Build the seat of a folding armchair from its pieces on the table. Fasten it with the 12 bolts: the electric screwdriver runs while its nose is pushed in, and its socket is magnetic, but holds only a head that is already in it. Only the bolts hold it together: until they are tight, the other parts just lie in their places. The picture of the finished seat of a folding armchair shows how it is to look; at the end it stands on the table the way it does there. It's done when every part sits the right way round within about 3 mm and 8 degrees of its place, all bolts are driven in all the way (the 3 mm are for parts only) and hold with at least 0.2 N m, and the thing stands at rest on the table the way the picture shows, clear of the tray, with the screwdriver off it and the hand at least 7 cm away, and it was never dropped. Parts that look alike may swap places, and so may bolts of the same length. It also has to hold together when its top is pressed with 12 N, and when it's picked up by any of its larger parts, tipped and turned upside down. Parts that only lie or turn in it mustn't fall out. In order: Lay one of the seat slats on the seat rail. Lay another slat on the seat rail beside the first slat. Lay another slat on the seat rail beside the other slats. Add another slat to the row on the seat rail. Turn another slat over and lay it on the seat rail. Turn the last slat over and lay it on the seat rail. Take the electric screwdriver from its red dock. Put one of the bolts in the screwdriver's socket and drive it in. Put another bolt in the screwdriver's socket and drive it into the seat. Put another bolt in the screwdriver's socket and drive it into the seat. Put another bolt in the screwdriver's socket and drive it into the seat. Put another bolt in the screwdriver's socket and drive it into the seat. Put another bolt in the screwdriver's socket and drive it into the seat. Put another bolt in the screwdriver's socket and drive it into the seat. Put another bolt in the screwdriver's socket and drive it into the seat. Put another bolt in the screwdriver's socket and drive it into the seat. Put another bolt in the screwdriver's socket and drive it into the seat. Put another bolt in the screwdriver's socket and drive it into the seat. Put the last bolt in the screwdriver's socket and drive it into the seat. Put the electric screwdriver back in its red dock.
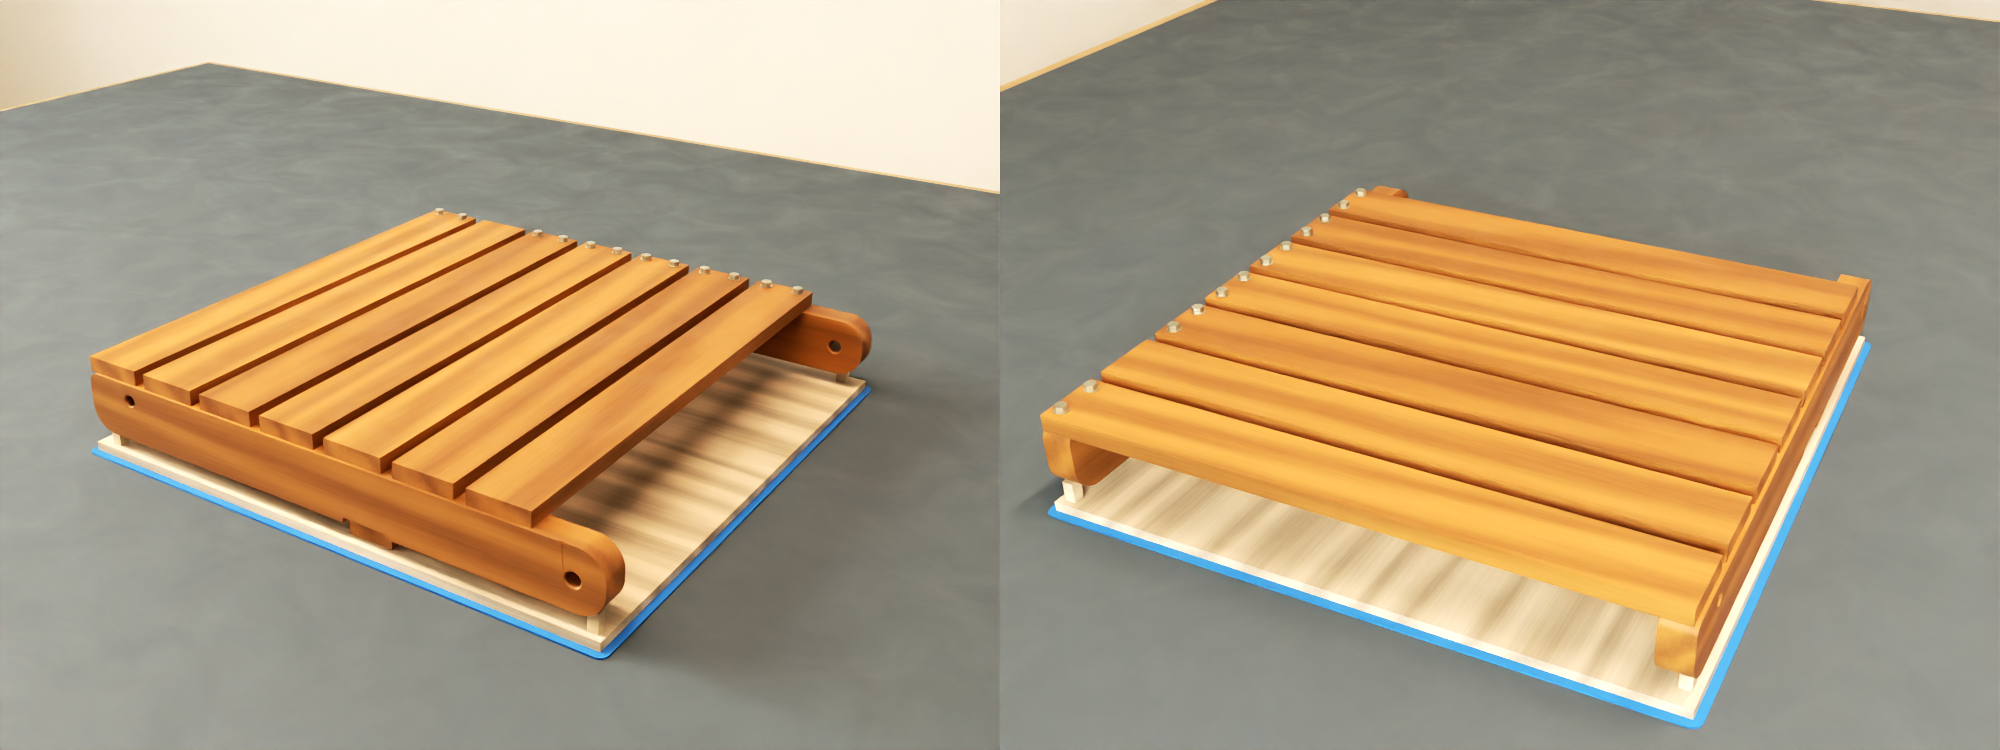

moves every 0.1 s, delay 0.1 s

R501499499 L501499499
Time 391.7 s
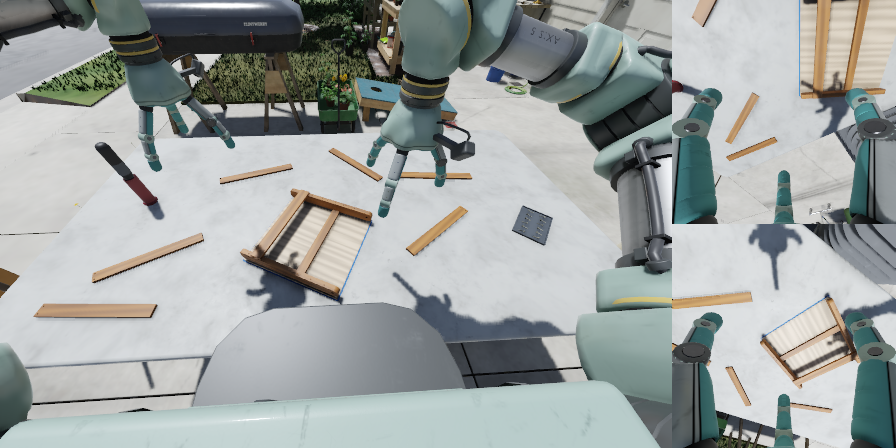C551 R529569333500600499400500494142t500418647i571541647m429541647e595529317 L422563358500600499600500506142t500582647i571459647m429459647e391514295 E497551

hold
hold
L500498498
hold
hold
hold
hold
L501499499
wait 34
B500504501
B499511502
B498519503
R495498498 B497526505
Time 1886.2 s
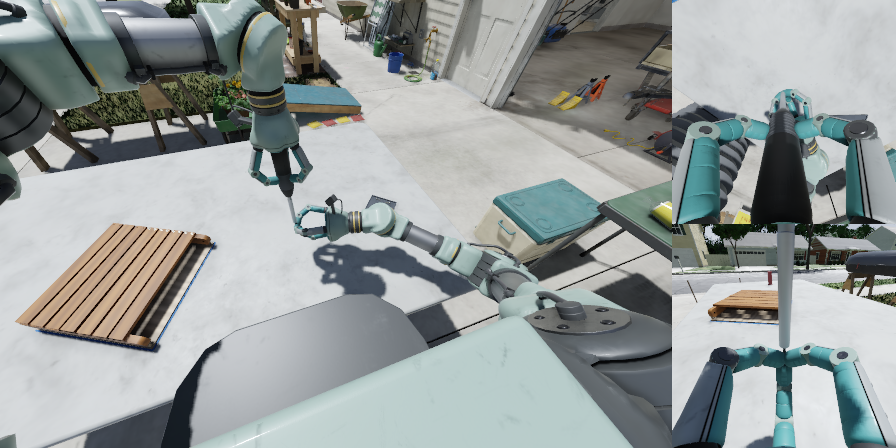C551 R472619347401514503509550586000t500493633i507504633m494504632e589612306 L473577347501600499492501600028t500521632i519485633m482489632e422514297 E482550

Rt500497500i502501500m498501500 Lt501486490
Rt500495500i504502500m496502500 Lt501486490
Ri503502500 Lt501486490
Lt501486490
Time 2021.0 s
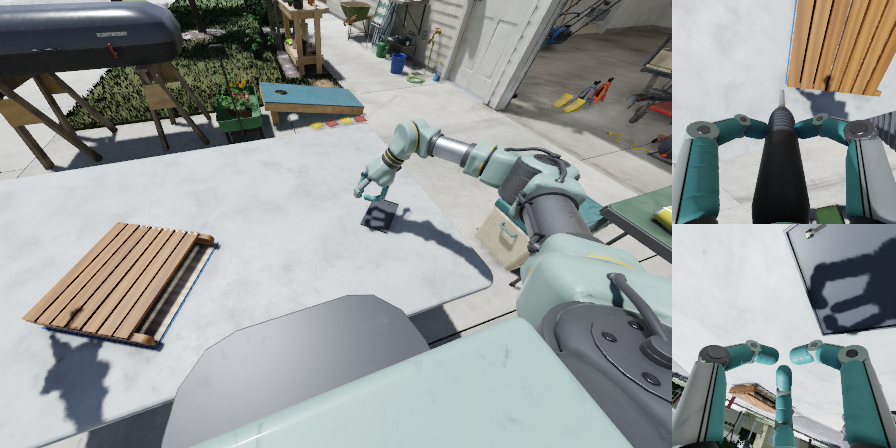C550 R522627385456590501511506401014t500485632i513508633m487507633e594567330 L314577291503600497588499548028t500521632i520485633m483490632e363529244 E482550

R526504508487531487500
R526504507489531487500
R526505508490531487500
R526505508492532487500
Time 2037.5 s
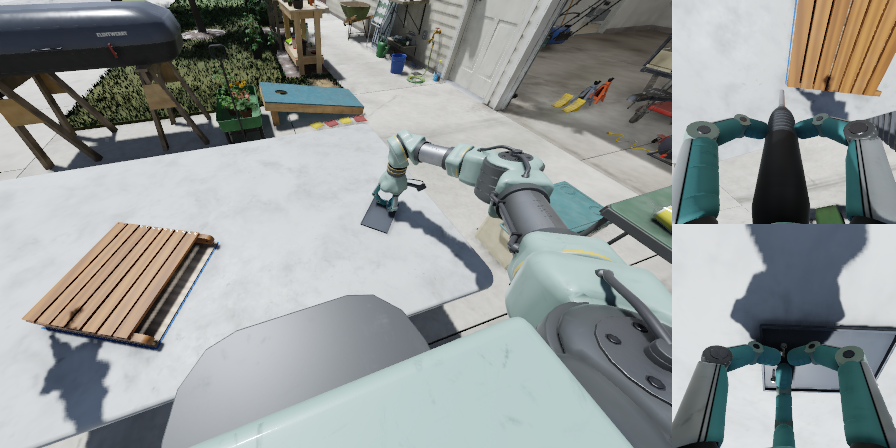C550 R547646392500600499421500439010t500487632i511507632m489506633e583569335 L314577290503600497588499548028t500521632i520485633m483490632e363529244 E482550

R501503500t500501500i500499500m501500500
R501502500t500505500i496497500m504498500
R501502499
Rt500504501i496498500m504497500
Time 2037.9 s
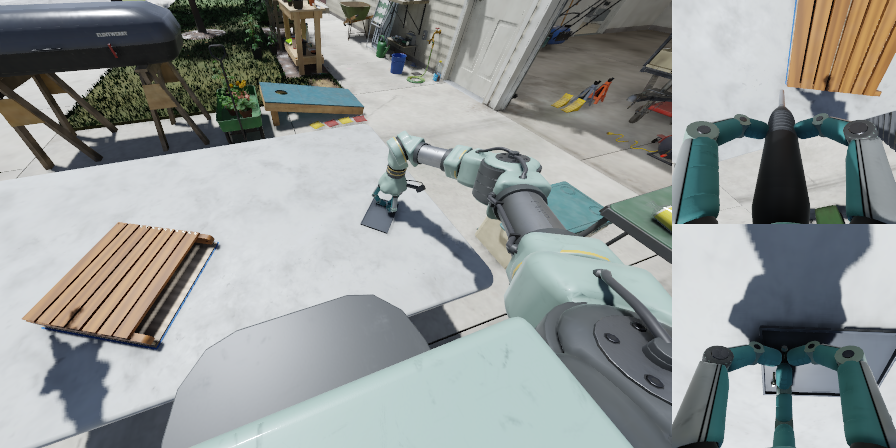C550 R547647393500600499421500439007t500489632i510506633m490506633e583569335 L314577291503600497588499548028t500521632i520485633m483490632e363529244 E482550

Rt500504500i496498500m504498500
Rt500499500i499500500m500499500
Rt500502498i497498497m503498497
R502501499t500503497i496497496m504497496
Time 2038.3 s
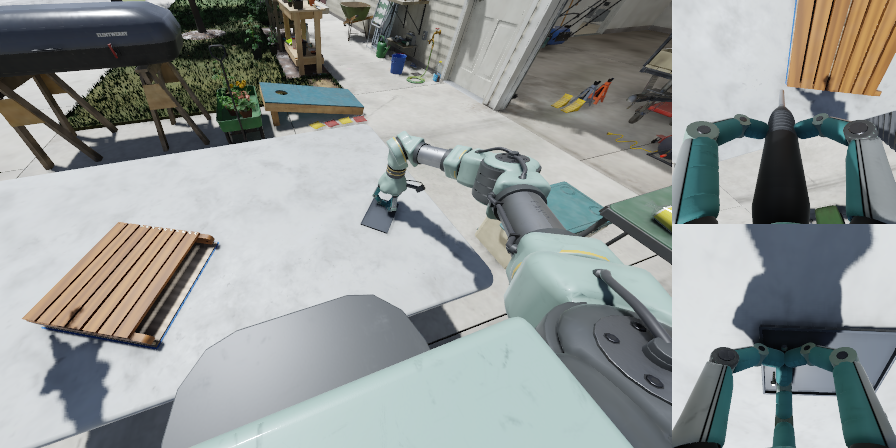C550 R546647393500600499421500439000t500493633i507504633m493504633e583569335 L314577291503600497588499548028t500521632i520485633m483490632e363529244 E482550

R502498499m504498497
R502495499
R502492498
R501490498
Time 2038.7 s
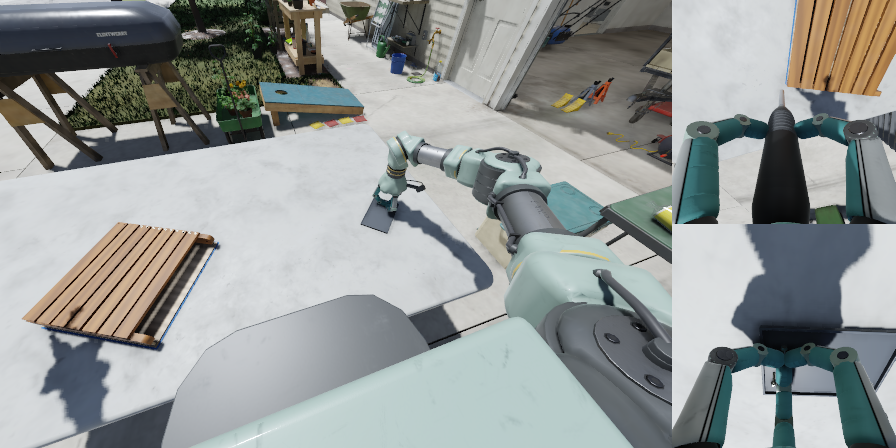C550 R547647393500600499421500439000t500492632i507504632m493504632e583569335 L314577291503600497588499548028t500521632i520485633m483490632e363529244 E482550

R500488498
R500487499
R501486499
R502489499
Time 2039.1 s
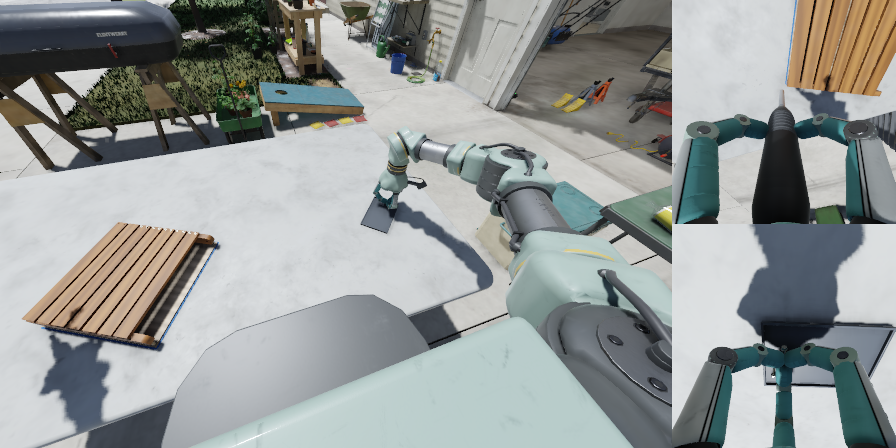C550 R546643392500600499421500439000t500492632i507504632m493504632e584567335 L314577290503600497588499548028t500521632i520485633m483490632e363529244 E482550

R502493499
R501497499
hold
hold
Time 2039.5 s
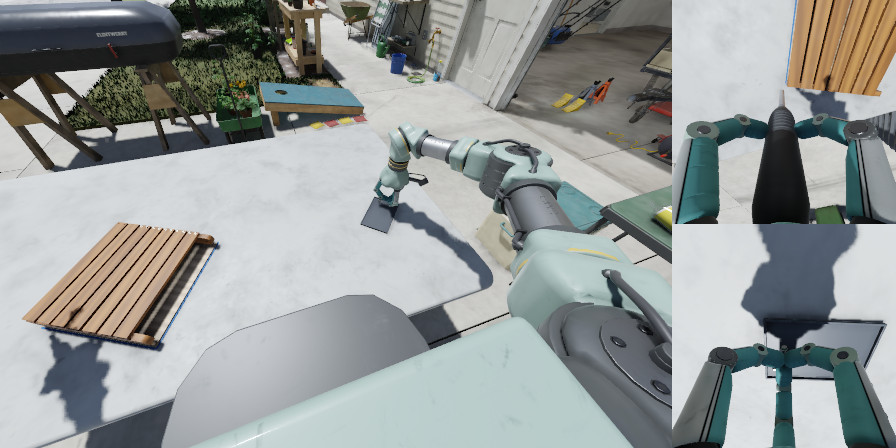C550 R546640392500600499421500439000t500492632i507504632m493504632e585565335 L314577290503600497588499548028t500521632i520485633m483490632e363529244 E482550

Lt501488492
Lt501488492
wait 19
Ri496496497
Lt501488493
Lt501488493
hold
Rt500503498 Li476511481
hold
hold
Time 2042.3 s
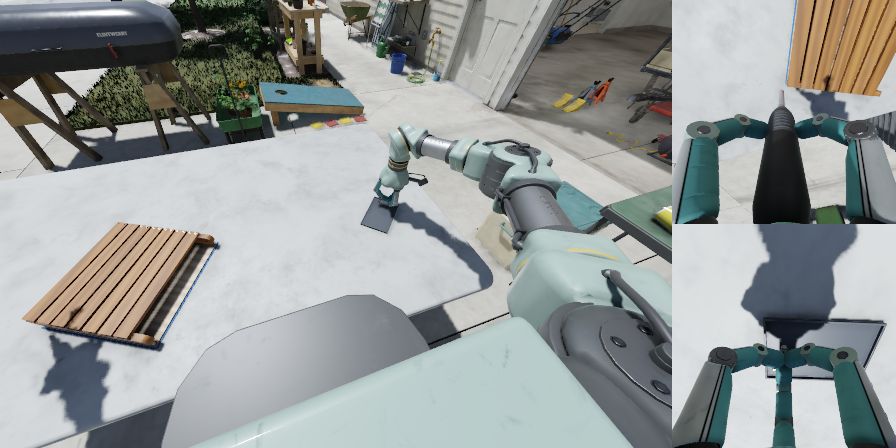C550 R546640392500600499421500439000t500492632i507504632m493504632e584565335 L314577290503600497588499548028t500521632i520485633m483490632e363529244 E482550

hold
Li477511481
hold
Lt501488493
Lt501488493
Lt501488493
hold
hold
Lt501488493m519507487
Lt501488493
Lt501488493
hold
Ri497496497
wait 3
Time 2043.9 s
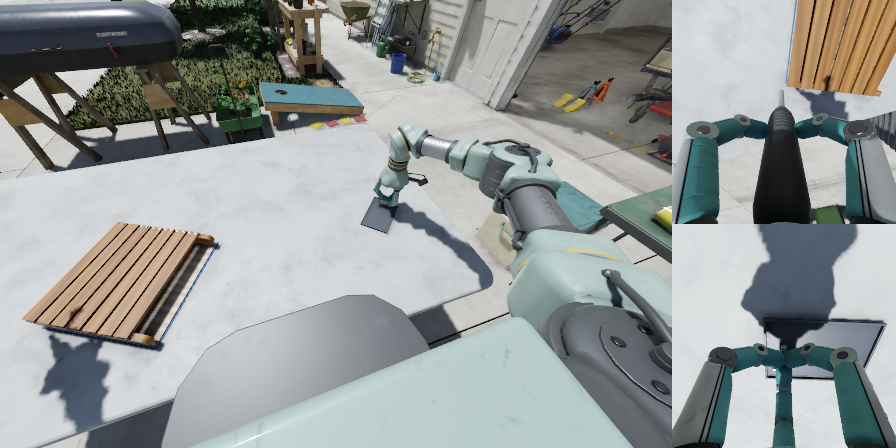C550 R546640392500600499421500439000t500492632i507504632m493504632e584565335 L314577290503600497588499548028t500520633i520485633m483490632e363529244 E482550

hold
hold
R501497499 L505497499
R501490499 L511497502500500499500
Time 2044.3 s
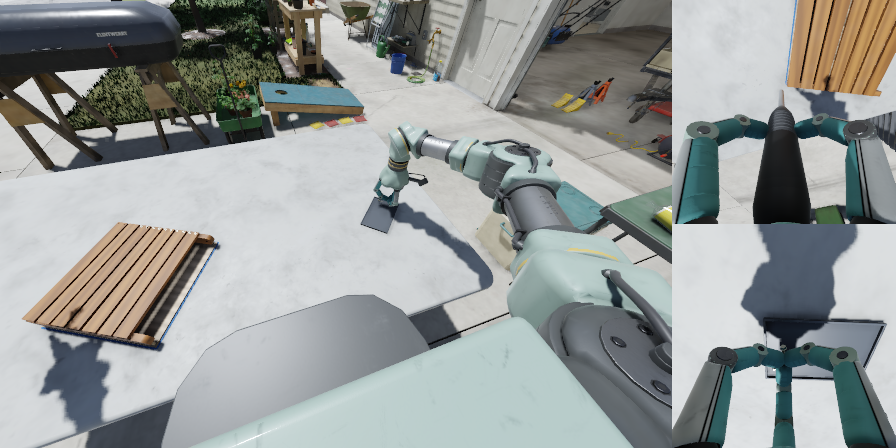C550 R546640392500600499421500439000t500492632i507504632m493504632e584565335 L314577290503600497588499548028t500520633i520485633m483490632e363529244 E482550

R500483498500498501500 L520497506500500498500
R495481495500490504500 L535497511500500497500i477512481
R489483491501482508500 L548496515501500496500
R483487487502474511500i496497497 L555495518501500494500
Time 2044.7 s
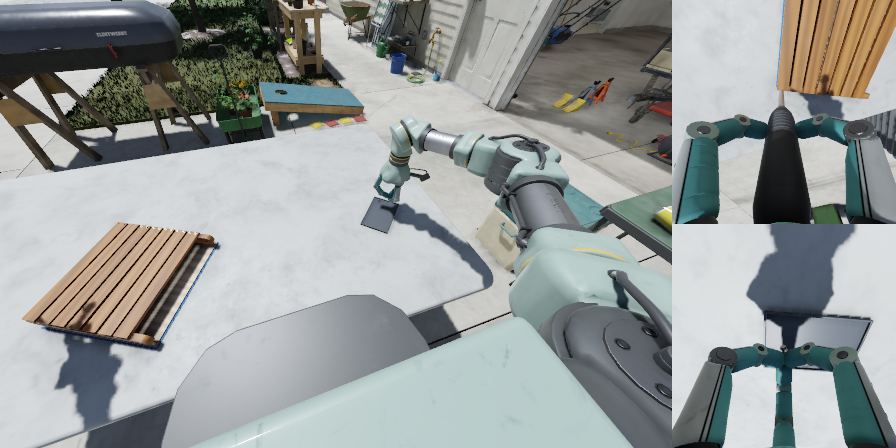C550 R545635392498600499426498433000t500492632i507504632m493504632e586563335 L323577294506600496588497548028t500521633i520485633m483490632e362528241 E482550

R480491484504470513500 L556494519500500494500
R478495484505467514500 L556496520500500494500
R479497484506467514500 L556498520500500494500
R478496484508468514500 L556499520501500493500
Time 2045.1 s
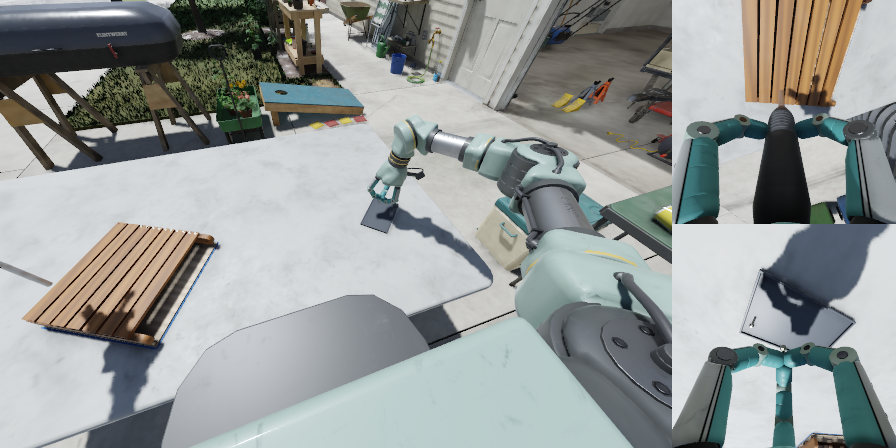C550 R537632386481598500459492409000t500492632i507504632m494504632e591563332 L343576302513599497587490548028t500521633i520485633m483490632e361528238 E482550

R478496483509469513500 L556498522501500493500
R477494484511469513500 L556497523501500494500
R477494485512469513500 L556497523500499494500
R477495485514470514500 L556498523500499494500t501488492
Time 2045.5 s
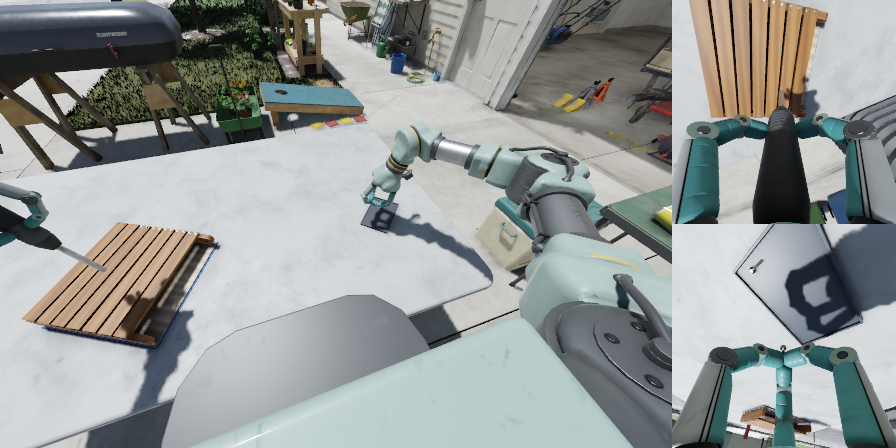C550 R528631380465594501500501400000t500492632i507504632m494504632e596566329 L364577311521598497586483548028t500521633i520485633m483490632e362530242 E482550

R477496484515470514500 L556499522500500493500t501488492
R478496483516471513500 L556500521501500493500
R478495484517472513500 L555499521501500494500
R477496483519473513500 L554498521501500494500
